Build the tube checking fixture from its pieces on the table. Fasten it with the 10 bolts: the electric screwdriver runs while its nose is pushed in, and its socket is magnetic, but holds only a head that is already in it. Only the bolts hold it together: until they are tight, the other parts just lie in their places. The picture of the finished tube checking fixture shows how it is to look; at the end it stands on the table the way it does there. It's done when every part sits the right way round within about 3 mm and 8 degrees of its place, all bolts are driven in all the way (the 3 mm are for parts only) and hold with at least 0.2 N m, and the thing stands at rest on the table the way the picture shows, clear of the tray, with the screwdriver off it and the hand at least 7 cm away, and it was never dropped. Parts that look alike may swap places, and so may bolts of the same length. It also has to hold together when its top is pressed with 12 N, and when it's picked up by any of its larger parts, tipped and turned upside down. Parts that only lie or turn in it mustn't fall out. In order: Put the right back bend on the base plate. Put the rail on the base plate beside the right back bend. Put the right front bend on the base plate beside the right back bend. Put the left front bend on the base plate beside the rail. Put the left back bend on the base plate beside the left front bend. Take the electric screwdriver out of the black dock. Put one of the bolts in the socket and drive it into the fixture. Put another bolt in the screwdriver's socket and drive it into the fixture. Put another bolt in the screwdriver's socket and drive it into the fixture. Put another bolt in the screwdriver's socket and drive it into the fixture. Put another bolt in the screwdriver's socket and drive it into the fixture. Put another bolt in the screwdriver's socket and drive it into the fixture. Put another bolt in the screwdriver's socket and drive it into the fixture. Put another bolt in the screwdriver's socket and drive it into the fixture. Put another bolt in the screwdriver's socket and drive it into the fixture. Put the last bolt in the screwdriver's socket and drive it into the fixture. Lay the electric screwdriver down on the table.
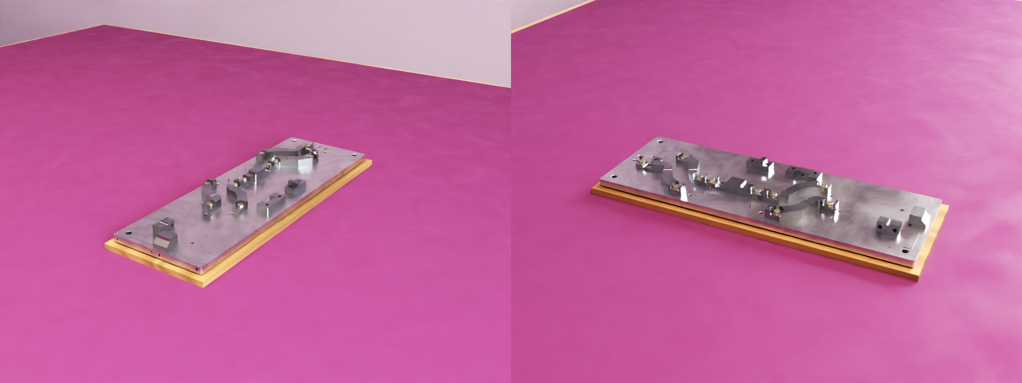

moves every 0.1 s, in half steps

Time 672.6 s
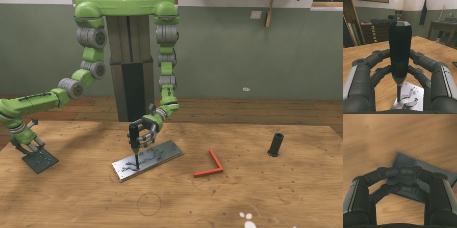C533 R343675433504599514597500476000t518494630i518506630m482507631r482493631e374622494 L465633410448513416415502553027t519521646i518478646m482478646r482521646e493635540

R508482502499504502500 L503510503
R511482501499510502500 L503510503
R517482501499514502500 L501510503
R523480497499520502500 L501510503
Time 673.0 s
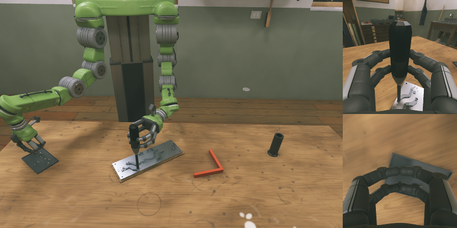C533 R346671433503599513595501468000t518494630i518506630m482507631r482493631e375620495 L465633410448513416415502553027t519521646i518478646m482478646r482521646e493635540

R528482497499524502500 L501510503
R532486497499528502500
R537492497497534501500 L501510503
R541498497497536501500
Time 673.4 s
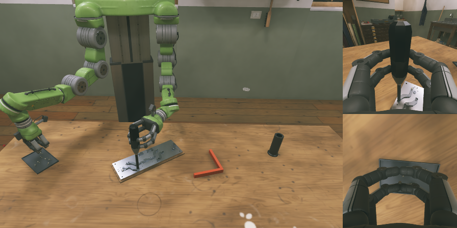C533 R353669432505599510585501447000t518494630i518506630m482507631r482493631e378618497 L465634410448513416415502553027t519521646i518478646m482478645r482521646e493635540

R541500497499536502500
R542498495499536502500 L501510503
R542498495497536501500
R541498497497536501500
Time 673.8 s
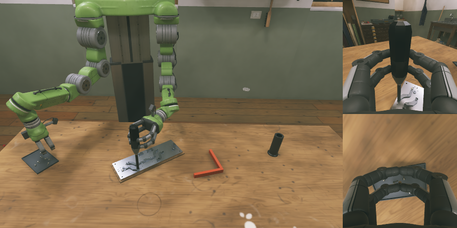C533 R361669430506600508567502426000t518494630i518506630m482507631r482493631e382617499 L465634410448513416415502553027t519521646i518478646m482478645r482521646e493636540

R541498497499536502500 L501510503
R541498497499536502500
R539500496497536501500e515504507
R537500495498536499500 L501510503
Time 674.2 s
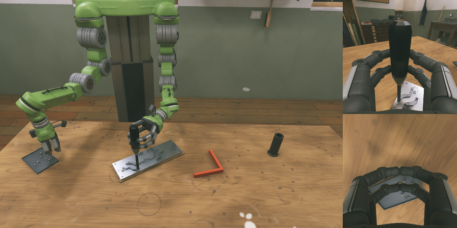C533 R369669429506600505545502411000t518494630i518506630m482507631r482493631e385617501 L465634410448513416415501553027t519521646i518478646m482478645r482521646e493636540

R537500495498536499500
R537500495498534499500
R539500496498534499500
R539498496498536499500
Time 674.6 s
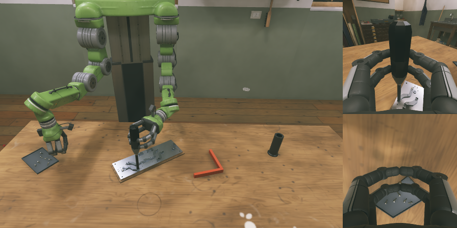C533 R377669428507600502519500402000t518494630i518506630m482507631r482493631e388617503 L465634410448513416415501553027t519521646i518478646m482478645r482521646e493636540

R539498496500536500500
R540498494498536499500
R540500494498536499500 L501510503
R539498496499536497500
